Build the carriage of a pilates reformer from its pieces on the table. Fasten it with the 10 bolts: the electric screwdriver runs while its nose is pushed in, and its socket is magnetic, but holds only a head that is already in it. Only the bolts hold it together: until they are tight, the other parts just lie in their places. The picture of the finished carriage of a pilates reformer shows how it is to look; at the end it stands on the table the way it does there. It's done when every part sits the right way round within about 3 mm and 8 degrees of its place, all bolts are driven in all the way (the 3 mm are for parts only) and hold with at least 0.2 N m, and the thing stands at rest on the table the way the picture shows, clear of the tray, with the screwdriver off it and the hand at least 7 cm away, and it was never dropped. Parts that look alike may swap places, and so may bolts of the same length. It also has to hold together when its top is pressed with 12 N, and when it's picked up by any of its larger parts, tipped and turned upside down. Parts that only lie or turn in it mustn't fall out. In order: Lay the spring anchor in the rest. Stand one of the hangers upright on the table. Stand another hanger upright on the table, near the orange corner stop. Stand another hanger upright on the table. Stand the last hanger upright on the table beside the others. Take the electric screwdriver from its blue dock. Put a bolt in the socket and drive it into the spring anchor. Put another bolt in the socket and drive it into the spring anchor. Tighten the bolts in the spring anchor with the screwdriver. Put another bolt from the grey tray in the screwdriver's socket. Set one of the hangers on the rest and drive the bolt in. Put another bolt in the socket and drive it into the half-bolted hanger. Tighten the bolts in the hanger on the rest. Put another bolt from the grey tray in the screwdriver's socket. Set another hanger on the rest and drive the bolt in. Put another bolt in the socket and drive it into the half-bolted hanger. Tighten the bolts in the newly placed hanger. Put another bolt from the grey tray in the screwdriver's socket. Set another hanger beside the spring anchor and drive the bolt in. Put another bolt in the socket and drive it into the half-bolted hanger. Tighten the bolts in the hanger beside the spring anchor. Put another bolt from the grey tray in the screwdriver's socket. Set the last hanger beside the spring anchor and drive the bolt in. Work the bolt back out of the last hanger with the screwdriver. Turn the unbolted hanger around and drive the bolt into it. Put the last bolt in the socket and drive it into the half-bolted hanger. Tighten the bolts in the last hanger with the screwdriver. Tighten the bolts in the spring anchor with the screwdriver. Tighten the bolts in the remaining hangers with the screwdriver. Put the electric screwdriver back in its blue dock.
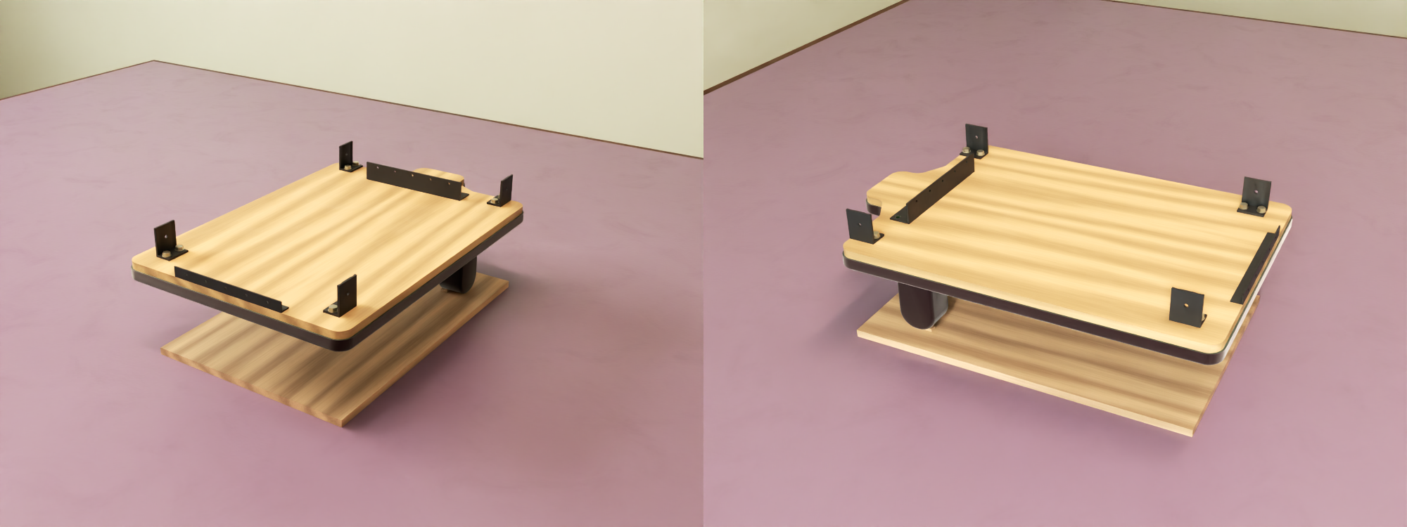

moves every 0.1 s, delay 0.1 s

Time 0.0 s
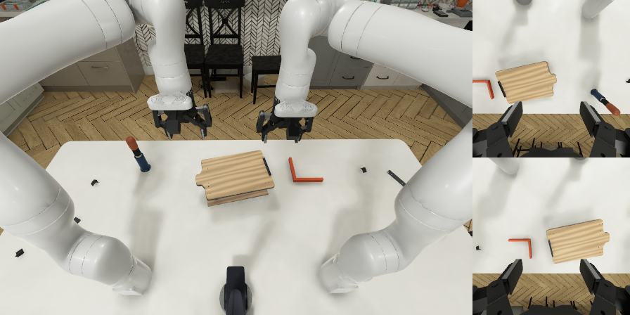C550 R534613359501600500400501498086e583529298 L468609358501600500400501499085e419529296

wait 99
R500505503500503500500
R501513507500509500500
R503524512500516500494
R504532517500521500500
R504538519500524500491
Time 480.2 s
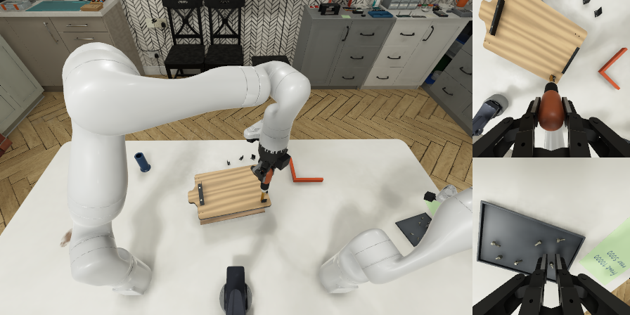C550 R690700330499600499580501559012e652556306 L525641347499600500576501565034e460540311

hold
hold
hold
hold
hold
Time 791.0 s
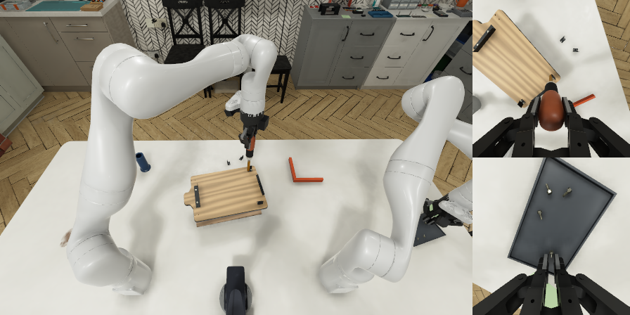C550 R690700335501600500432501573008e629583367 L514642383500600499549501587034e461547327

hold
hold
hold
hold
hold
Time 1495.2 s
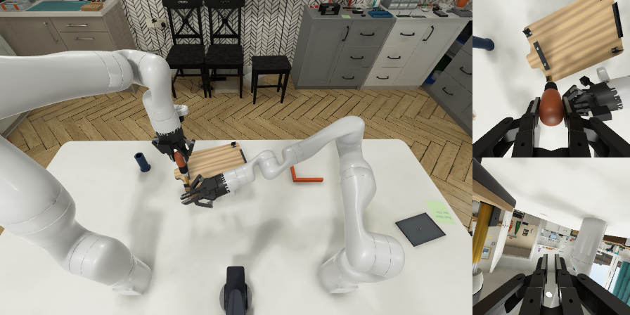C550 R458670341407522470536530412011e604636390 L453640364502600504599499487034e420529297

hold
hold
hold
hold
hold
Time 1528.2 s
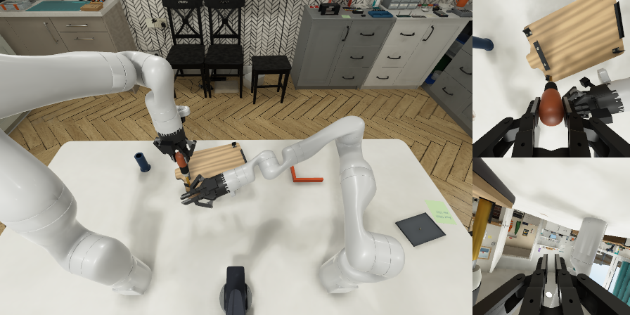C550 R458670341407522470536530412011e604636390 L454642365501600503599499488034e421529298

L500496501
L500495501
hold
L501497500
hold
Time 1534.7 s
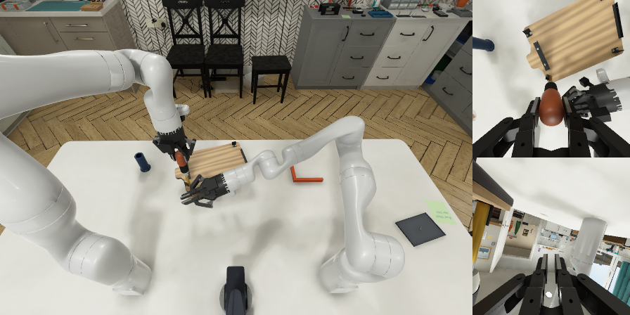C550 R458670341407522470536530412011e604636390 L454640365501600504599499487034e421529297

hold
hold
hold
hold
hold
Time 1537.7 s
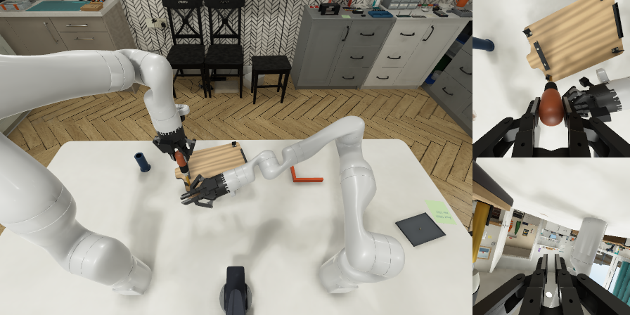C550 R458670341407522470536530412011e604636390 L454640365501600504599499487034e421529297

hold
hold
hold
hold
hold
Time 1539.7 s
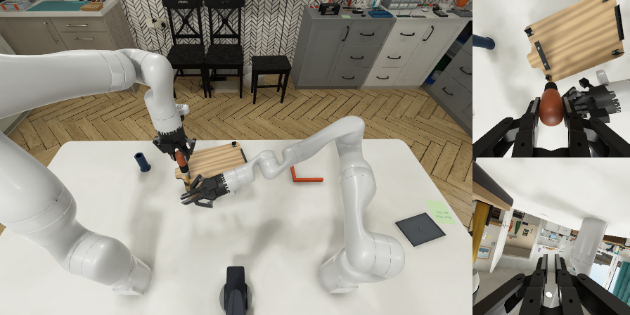C550 R458670341407522470536530412011e604636390 L454640365501600504600499492034e421529298

L501498500501499499500
L500497501501503499500
L500497501501501499500
L500497501501497499500
L501497500501500499500
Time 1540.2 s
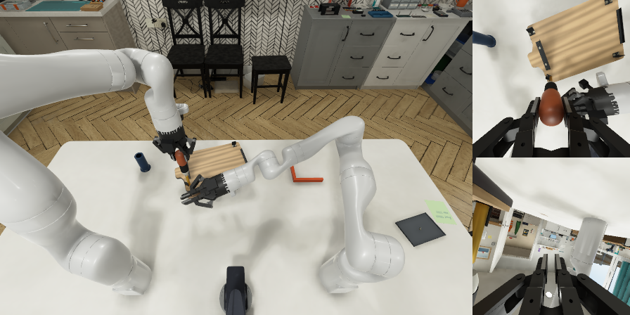C550 R458670341407522470536530412011e604636390 L454640365501600504600499495034e421529298

L501497500501503499500
L500496500501501499500
L499496501501498499500
L499496500501499500500
L500496500501501500500
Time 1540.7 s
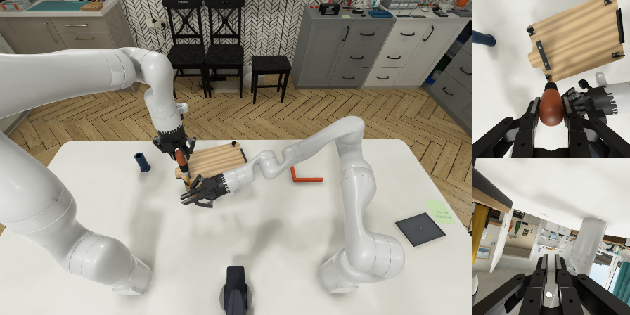C550 R458670341407522470536530412011e604636390 L454640365501600503600499495034e421529298

hold
hold
hold
hold
hold
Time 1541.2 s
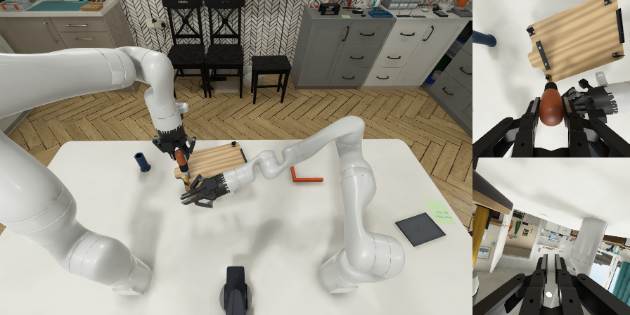C550 R458670341407522470536530412011e604636390 L454639365501600503600499494034e421529298

hold
hold
hold
hold
hold
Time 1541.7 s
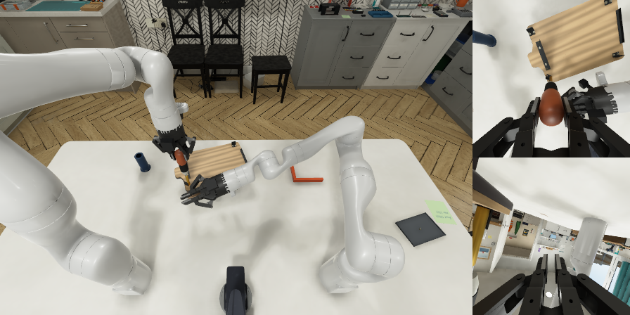C550 R458670341407522470536530412011e604636390 L454639365501600503600499494034e421529298

hold
hold
hold
hold
hold
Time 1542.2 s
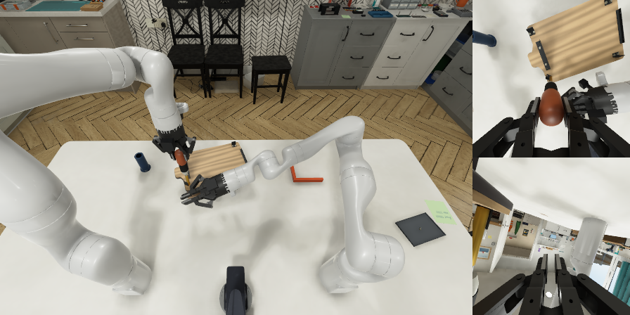C550 R458670341407522470536530412011e604636390 L454639365501600503600499494034e421529298

hold
hold
hold
hold
hold
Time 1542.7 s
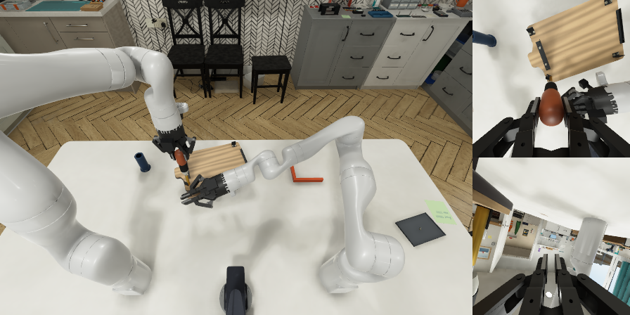C550 R458670341407522470536530412011e604636390 L454639365501600503600499494034e421529298

hold
hold
hold
hold
hold
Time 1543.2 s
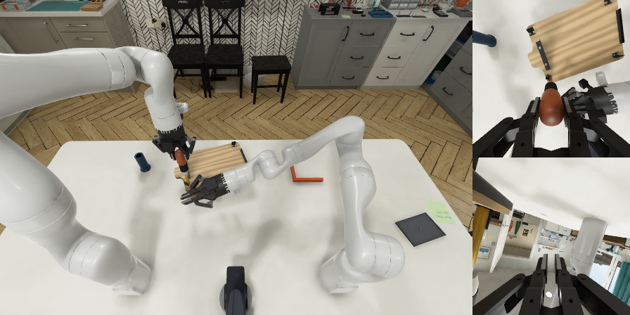C550 R458670341407522470536530412011e604636390 L454639365501600503600499494034e421529298

hold
hold
hold
hold
hold
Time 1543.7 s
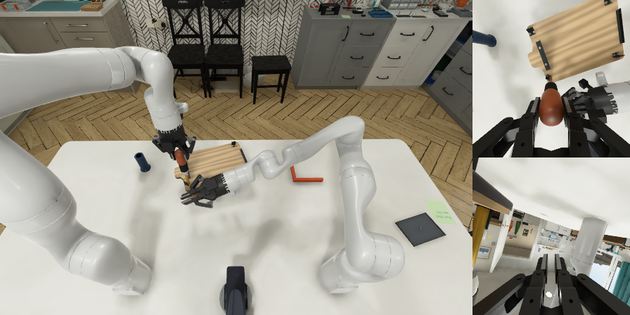C550 R458670341407522470536530412011e604636390 L454639365501600503600499494034e421529298

hold
hold
hold
hold
hold
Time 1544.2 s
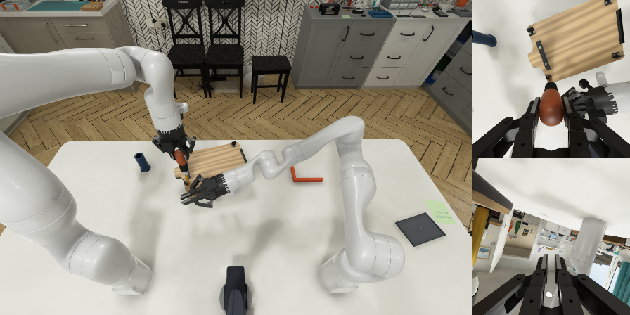C550 R458670341407522470536530412011e604636390 L454639365501600503600499494034e421529298

hold
hold
hold
hold
hold
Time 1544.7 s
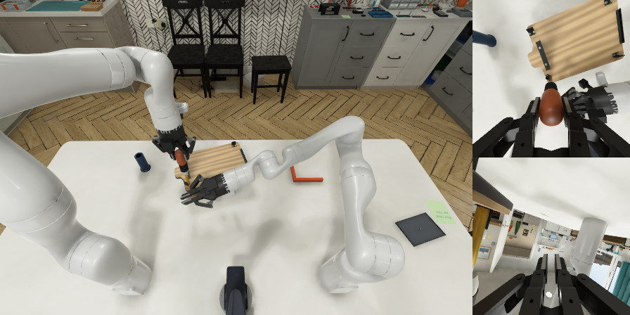C550 R458670341407522470536530412011e604636390 L454639365501600503600499494034e421529298

hold
hold
hold
hold
hold
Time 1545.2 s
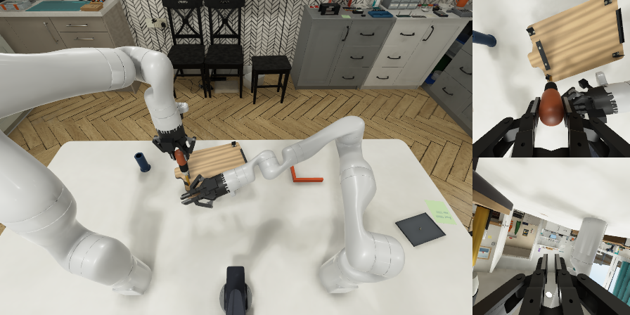C550 R458670341407522470536530412011e604636390 L454639365501600503600499494034e421529298

hold
hold
hold
hold
hold
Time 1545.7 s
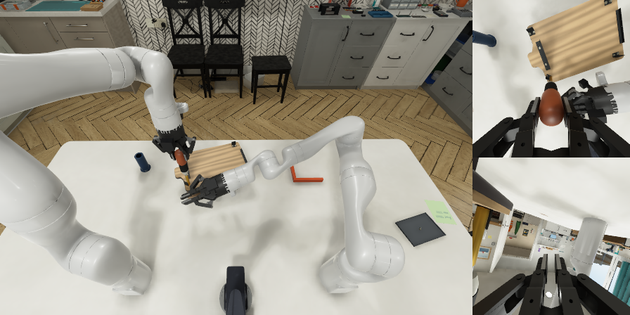C550 R458670341407522470536530412011e604636390 L454639365501600503600499494034e421529298

hold
hold
hold
L500498500
L500499500
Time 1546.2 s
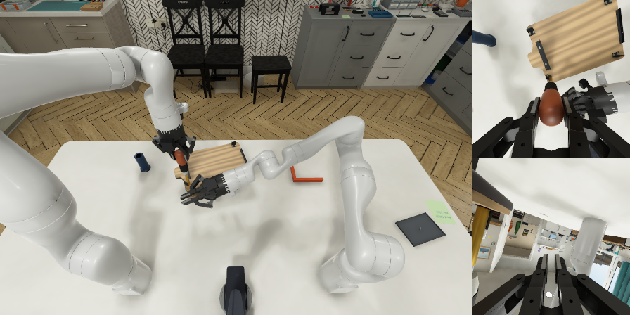C550 R458670341407522470536530412011e604636390 L454639365501600503600499494034e421529298

hold
L501500501
hold
L501501501
hold
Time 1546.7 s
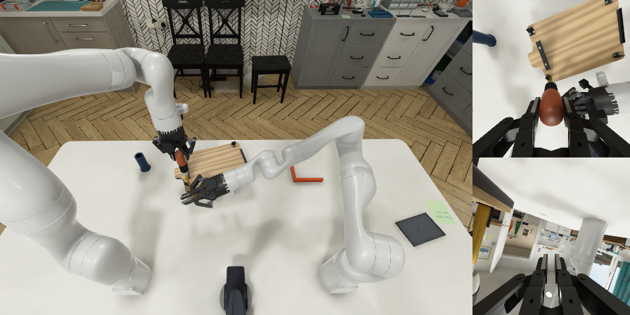C550 R458670341407522470536530412011e604636390 L454640365501600503600500494034e421529298

hold
hold
hold
hold
hold
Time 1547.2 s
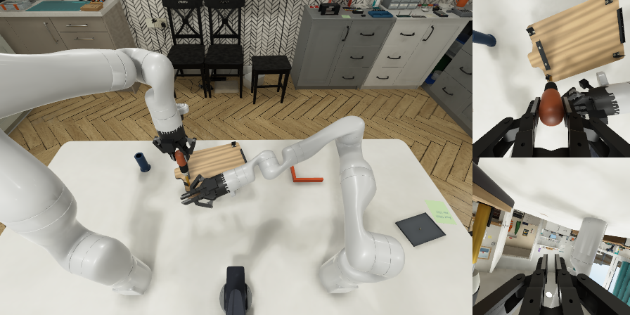C550 R458670341407522470536530412011e604636390 L454640365501600503600500494034e421529298

hold
hold
hold
hold
hold
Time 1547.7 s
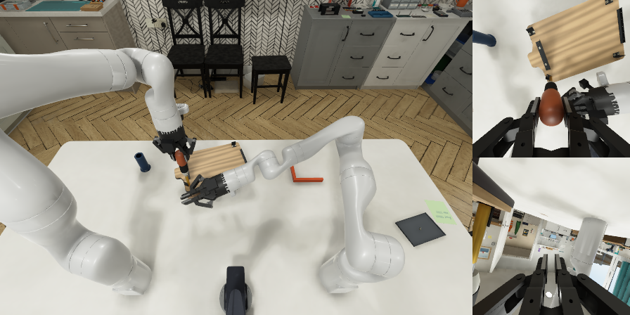C550 R458670341407522470536530412011e604636390 L454640365501600503600500494034e421529298

hold
hold
hold
hold
hold
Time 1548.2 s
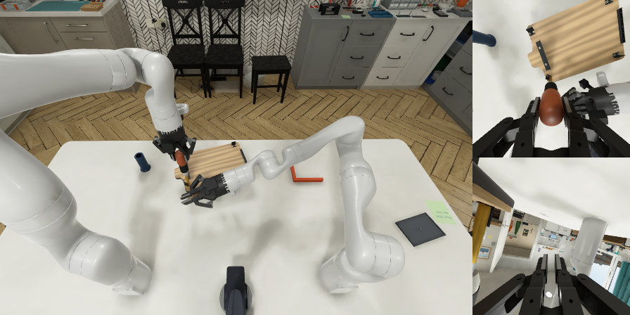C550 R458670341407522470536530412011e604636390 L454640365501600503600500494034e421529298

hold
hold
hold
hold
hold
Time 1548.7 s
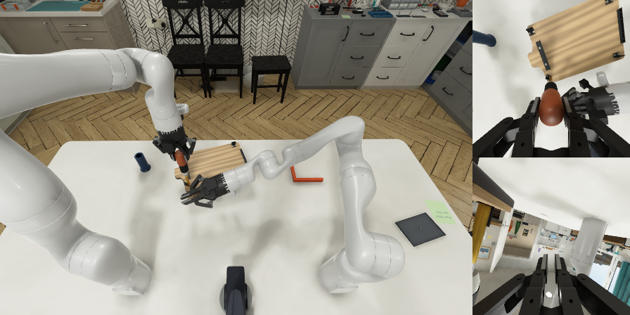C550 R458670341407522470536530412011e604636390 L454640365501600503600500494034e421529298

hold
hold
hold
hold
hold
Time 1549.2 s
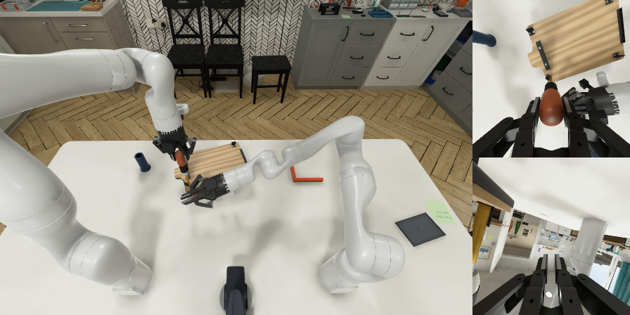C550 R458670341407522470536530412011e604636390 L454640365501600503600500494034e421529298

hold
hold
hold
hold
hold
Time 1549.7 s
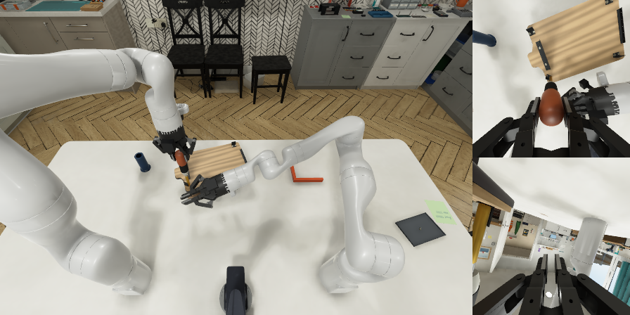C550 R458670341407522470536530412011e604636390 L454640365501600503600500494034e421529298

hold
hold
hold
hold
hold
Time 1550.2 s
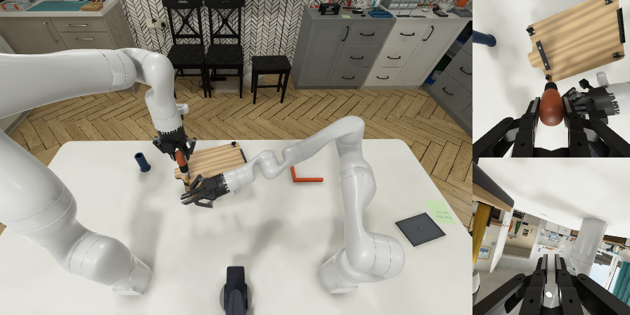C550 R458670341407522470536530412011e604636390 L454640365501600503600500494034e421529298

hold
hold
hold
hold
hold
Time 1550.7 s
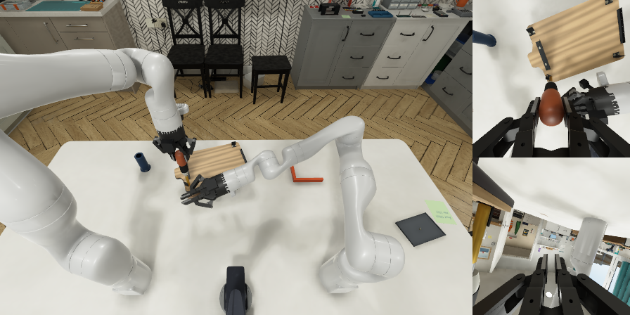C550 R458670341407522470536530412011e604636390 L454640365501600503600500494034e421529298

hold
hold
hold
hold
hold
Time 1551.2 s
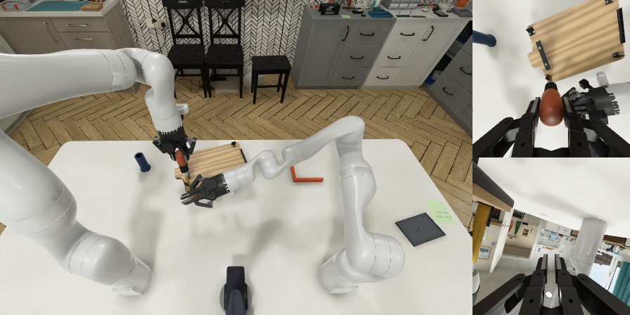C550 R458670341407522470536530412011e604636390 L454640365501600503600500494034e421529298

hold
hold
hold
hold
hold
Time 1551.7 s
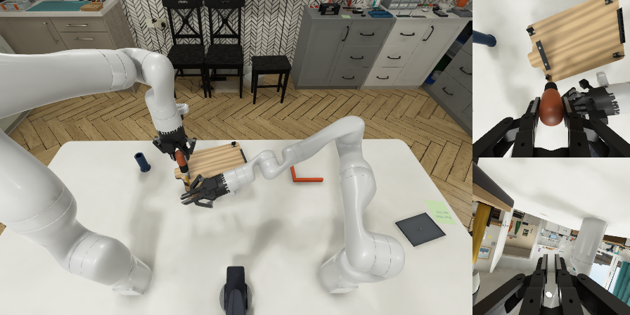C550 R458670341407522470536530412011e604636390 L454640365501600503600500494034e421529298

hold
hold
hold
hold
hold
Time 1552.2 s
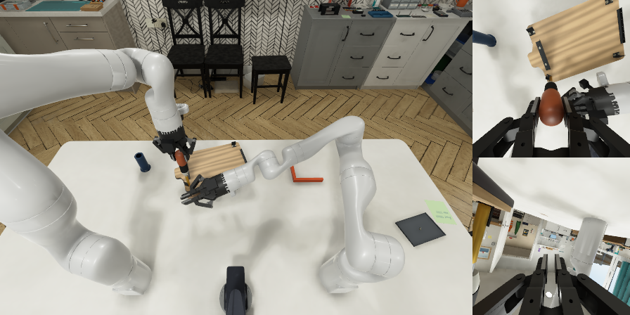C550 R458670341407522470536530412011e604636390 L454640365501600503600500494034e421529298

hold
hold
hold
hold
hold
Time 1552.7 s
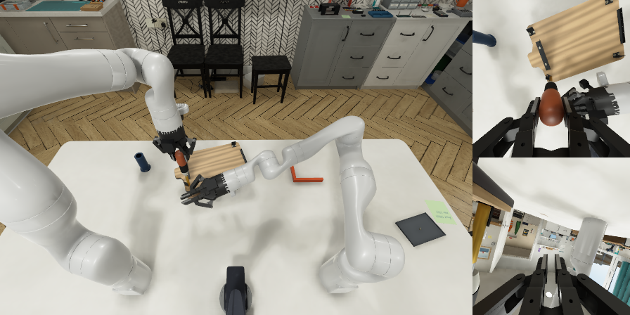C550 R458670341407522470536530412011e604636390 L454640365501600503600500494034e421529298

hold
hold
hold
hold
hold
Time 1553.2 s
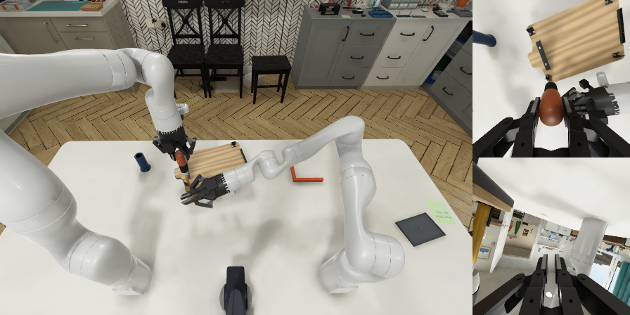C550 R458670341407522470536530412011e604636390 L454640365500600503600500494034e421529298

hold
hold
hold
hold
hold
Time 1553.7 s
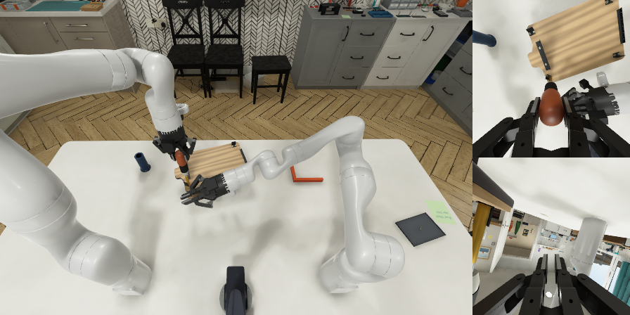C550 R458670341407522470536530412011e604636390 L454640365501600503600500494034e421529298

hold
hold
hold
hold
hold
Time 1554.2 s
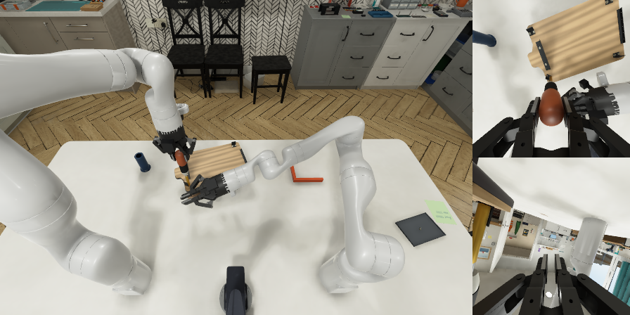C550 R458670341407522470536530412011e604636390 L454640365500600503600500494034e421529298

hold
hold
hold
hold
hold
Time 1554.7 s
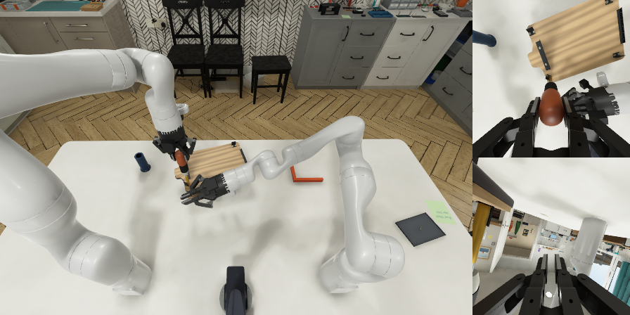C550 R458670341407522470536530412011e604636390 L454640365500600503600500494034e421529298

hold
hold
hold
hold
hold
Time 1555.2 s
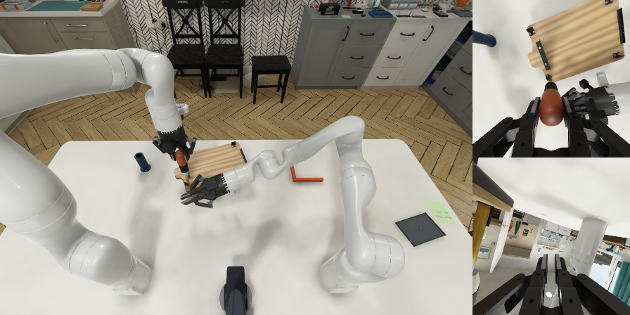C550 R458670341407522470536530412011e604636390 L454640365500600503600500494034e421529298

hold
hold
hold
hold
hold
